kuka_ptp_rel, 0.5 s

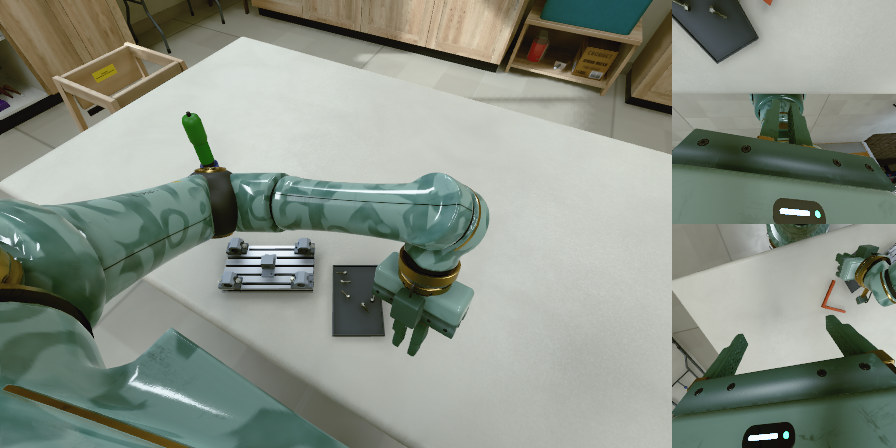R joints 134 45 -91 113 -101 128 -154, 369 -183 467, 1 0 -100, 0 100 0, 110. L joints 58 21 -70 111 120 -126 -60, 316 29 137, -30 -11 -95, -13 -98 15, 13. Torso joints 336. Base. Camera 132 37 605, 53 31 -79, 50 -87 0

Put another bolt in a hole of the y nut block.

R: PTP_REL {A1 0.10, A2 -0.03, A3 0.03, A4 -0.04, A5 0.03, A6 0.09, A7 -0.04}
L: PTP_REL {A1 15.65, A2 -1.58, A3 -21.18, A4 -0.12, A5 -1.65, A6 -2.03, A7 -38.15}
